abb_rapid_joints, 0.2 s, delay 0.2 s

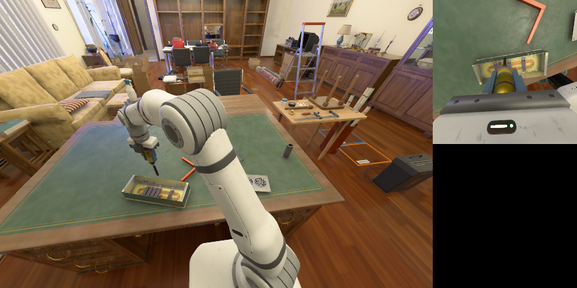R joints -42 30 86 -1 64 -117, 497 387 217, 1 0 -100, -36 -93 -1, 33. Torso joints 430. Base. Camera 7 140 709, 74 -9 -66, -12 -99 0
MoveAbsJ [-41.6,30.2,85.6,-0.5,64.1,-117.2], vmax, fine, tool0;
g_MoveTo 32.5;
Set_torso [430.0];
Set_base [0.0,0.0,0.0];

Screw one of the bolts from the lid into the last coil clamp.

MoveAbsJ [-45.9,31.4,83.2,-0.7,65.4,-117.5], vmax, fine, tool0;
g_MoveTo 0.0;
Set_base [-0.1,0.0,0.0];
